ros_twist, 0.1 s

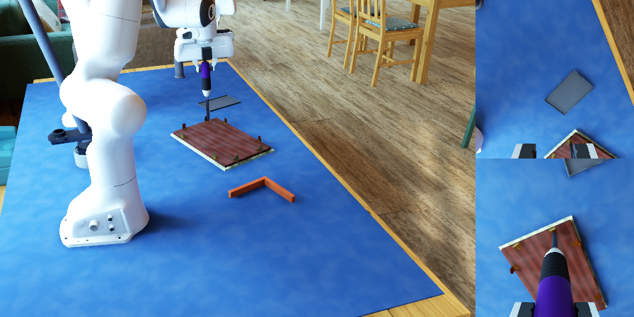R 419 134 220, 0 0 -100, 100 -5 0, 31. L 520 430 301, 0 1 -100, 87 -50 -1, 30. Camera 60 -1442 758, 25 84 -49, 96 -29 -2

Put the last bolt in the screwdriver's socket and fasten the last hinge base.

right_twist: {linear: {x: -0.003, y: -0.005, z: -0.009}, angular: {x: 0.00, y: 0.00, z: 0.00}}
right_gripper: {position: 0.000}
left_twist: {linear: {x: 0.000, y: 0.000, z: 0.000}, angular: {x: 0.00, y: 0.00, z: 0.00}}
left_gripper: {position: 0.030}
